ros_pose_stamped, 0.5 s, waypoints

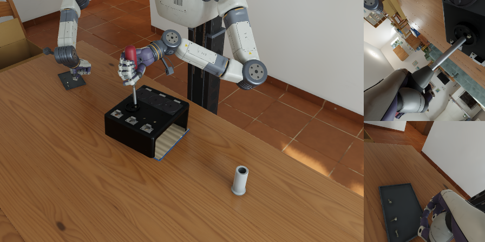R 497 -270 789, 7 -15 -99, -90 -44 0, 0, tips 18 39 106, 19 52 108, 7 45 63, -10 43 56, -22 42 51. L 587 224 1048, 87 50 -5, -48 85 20, 0, tips 36 -60 105, 19 -34 73, 5 -35 74, -9 -28 70, -21 -27 69. Base. Camera 1078 919 1611, -55 -50 -66, -67 74 0
right_pose: {position: {x: 0.4972, y: -0.2701, z: 0.7888}, orientation: {x: 0.846, y: -0.527, z: 0.071, w: 0.045}}
right_gripper: {position: 0.0000}
right_thumb: {thumb_x: 0.0175, thumb_y: 0.0392, thumb_z: 0.1064}
right_index: {index_x: 0.0191, index_y: 0.0517, index_z: 0.1081}
right_middle: {middle_x: 0.0066, middle_y: 0.0448, middle_z: 0.0628}
right_ring: {ring_x: -0.0101, ring_y: 0.0427, ring_z: 0.0558}
right_little: {little_x: -0.0221, little_y: 0.0417, little_z: 0.0509}
left_pose: {position: {x: 0.5873, y: 0.2240, z: 1.0483}, orientation: {x: -0.114, y: 0.715, z: 0.245, w: 0.644}}
left_gripper: {position: 0.0000}
left_thumb: {thumb_x: 0.0360, thumb_y: -0.0598, thumb_z: 0.1046}
left_index: {index_x: 0.0194, index_y: -0.0342, index_z: 0.0730}
left_middle: {middle_x: 0.0054, middle_y: -0.0346, middle_z: 0.0736}
left_ring: {ring_x: -0.0085, ring_y: -0.0284, ring_z: 0.0704}
left_little: {little_x: -0.0207, little_y: -0.0269, little_z: 0.0693}
base: {forward: 0.0000, left: 0.0000, turn_left: 0.000}

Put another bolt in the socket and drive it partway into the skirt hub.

right_pose: {position: {x: 0.5049, y: -0.2315, z: 0.8139}, orientation: {x: 0.894, y: -0.391, z: 0.072, w: -0.208}}
right_thumb: {thumb_x: 0.0176, thumb_y: 0.0430, thumb_z: 0.1050}
right_index: {index_x: 0.0203, index_y: 0.0456, index_z: 0.1039}
right_ring: {ring_x: -0.0102, ring_y: 0.0429, ring_z: 0.0556}
right_little: {little_x: -0.0213, little_y: 0.0418, little_z: 0.0515}
left_pose: {position: {x: 0.5900, y: 0.1179, z: 1.0681}, orientation: {x: -0.044, y: 0.725, z: 0.182, w: 0.662}}
left_thumb: {thumb_x: 0.0340, thumb_y: -0.0711, thumb_z: 0.0978}
left_index: {index_x: 0.0211, index_y: -0.0441, index_z: 0.0570}
left_middle: {middle_x: 0.0062, middle_y: -0.0427, middle_z: 0.0506}
left_ring: {ring_x: -0.0099, ring_y: -0.0413, ring_z: 0.0475}
left_little: {little_x: -0.0235, little_y: -0.0410, little_z: 0.0474}
base: {forward: 0.0000, left: 0.0002, turn_left: 0.000}
